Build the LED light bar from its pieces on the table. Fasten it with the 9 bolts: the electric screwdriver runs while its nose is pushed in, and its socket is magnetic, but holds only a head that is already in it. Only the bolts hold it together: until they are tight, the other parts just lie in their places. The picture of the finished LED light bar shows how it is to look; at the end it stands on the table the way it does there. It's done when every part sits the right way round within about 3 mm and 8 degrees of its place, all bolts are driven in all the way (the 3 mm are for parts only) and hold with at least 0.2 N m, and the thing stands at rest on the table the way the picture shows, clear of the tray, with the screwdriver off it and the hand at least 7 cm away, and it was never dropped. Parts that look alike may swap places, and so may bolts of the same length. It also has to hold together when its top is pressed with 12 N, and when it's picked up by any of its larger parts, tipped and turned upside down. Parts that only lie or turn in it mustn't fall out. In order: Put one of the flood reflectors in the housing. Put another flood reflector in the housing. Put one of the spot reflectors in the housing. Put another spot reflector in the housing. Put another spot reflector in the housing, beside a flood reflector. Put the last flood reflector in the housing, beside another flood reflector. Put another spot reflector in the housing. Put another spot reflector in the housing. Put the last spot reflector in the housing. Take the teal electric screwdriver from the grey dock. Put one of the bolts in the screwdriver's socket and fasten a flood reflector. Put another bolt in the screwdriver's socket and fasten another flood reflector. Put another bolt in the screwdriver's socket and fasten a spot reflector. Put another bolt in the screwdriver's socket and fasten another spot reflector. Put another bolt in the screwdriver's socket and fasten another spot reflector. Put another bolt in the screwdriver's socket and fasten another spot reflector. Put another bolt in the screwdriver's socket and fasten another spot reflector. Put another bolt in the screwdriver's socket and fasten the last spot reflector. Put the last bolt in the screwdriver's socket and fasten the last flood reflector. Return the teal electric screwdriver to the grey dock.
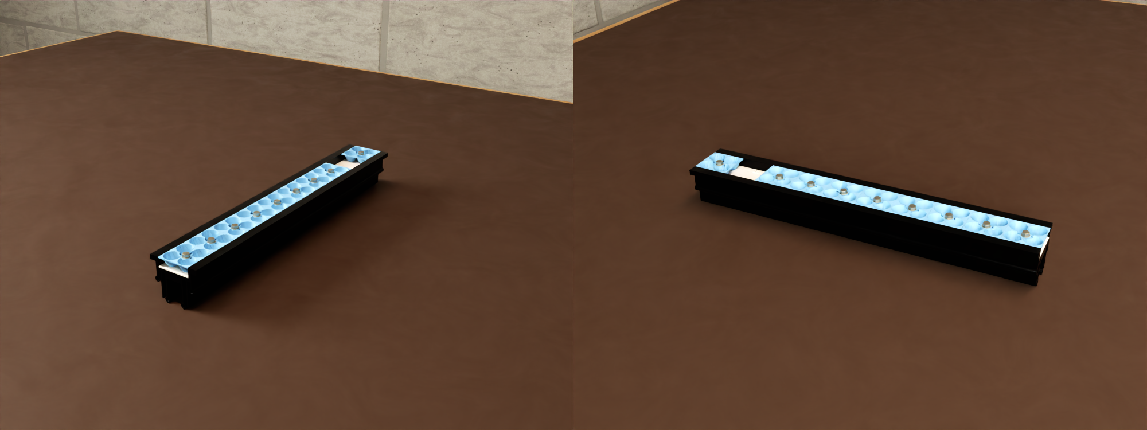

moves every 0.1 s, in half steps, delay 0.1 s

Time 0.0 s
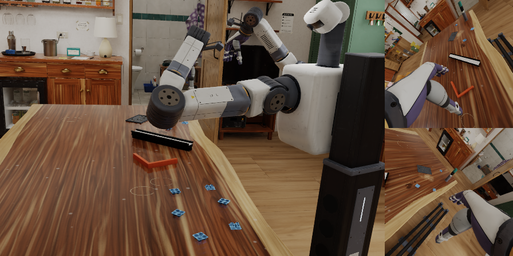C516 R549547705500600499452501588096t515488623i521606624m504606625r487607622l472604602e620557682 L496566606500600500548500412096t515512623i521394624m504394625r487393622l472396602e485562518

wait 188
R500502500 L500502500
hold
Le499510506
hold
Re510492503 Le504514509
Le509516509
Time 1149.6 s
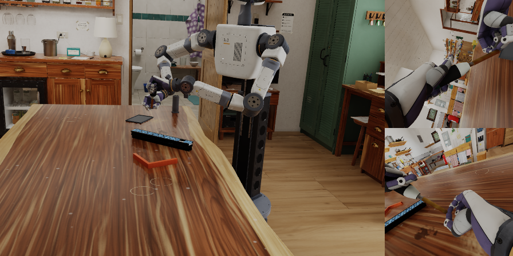C516 R454622756518553417402501479000t517541606i519553607m507545564r490543558l478541552e461560873 L447595726418554483549554432000t567405578i521468580m505474564r488475555l473472548e577595701

R500500500502484486500l501500501 L500498503501512509500e500456451
R497498500504486488500m500500501r500500501e500490503 L500498503501510509500e497470468
R497498500501492492500t501503499 L498498501e497478478
R500498500499500498500m500500501 L500500500503500500500
R502498499499506506500 L503500500502496496500
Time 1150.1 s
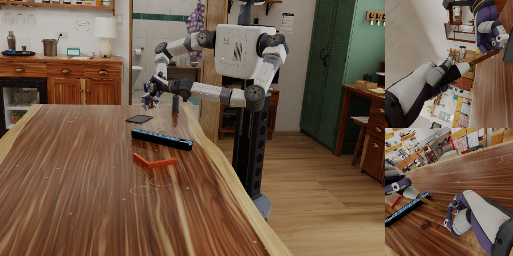C516 R454621756533552421406511468000t518541606i520553607m507544566r490542559l479541554e461558875 L446594726413548491539557427000t566404578i521468580m505473564r488475555l473472548e576586692

R504500499498510511500i500497498e514524502 L504502499501492492500e502504503
R503500498498514514500t501504498i500496498 L503502498503490490500
R502500499498516514500m500500499r500500499l500500499e520536503 L505500497503490490500e505532531
R502500499500512510500t502505497i501495497m500501498r499500498 L505498494503490490500
R500500500499506506500m500500497l500501498 L503496493
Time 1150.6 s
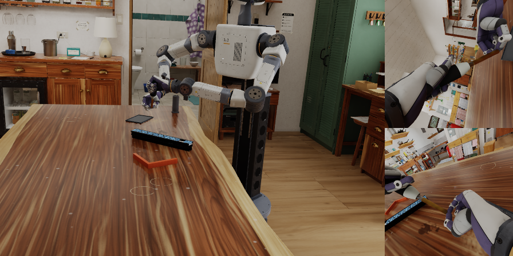C516 R454621755522553418403503476000t518541606i519553607m507544567r490542559l479541554e464563876 L447594725416552486546555430000t566405578i521468580m505473564r488475555l473472548e577590695

Rm500501498r500501498 L503494493
Rt501506497m500500498r500501498
Rl500500499
Rm500500499
hold
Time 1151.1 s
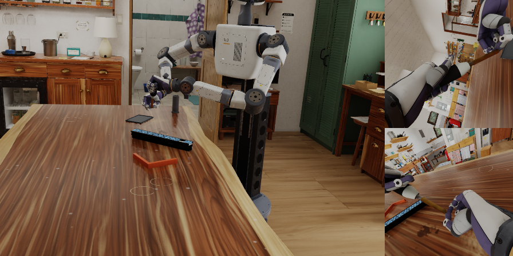C516 R454621755518553417402500479000t519540606i519553607m507545563r490543556l478542551e465565876 L448594724418554484549554432000t566404578i521468580m506473564r489475555l473472548e577592697

hold
hold
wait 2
Rt499506497
hold
hold
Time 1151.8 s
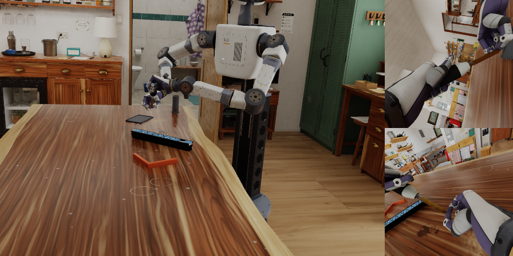C516 R454621755518553417402500479000t519540606i519553607m507545563r490543556l478542551e465565876 L447594724418554484549554432000t566404578i521468580m506473564r489475555l473472548e577592697

hold
hold
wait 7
L501498502
hold
hold
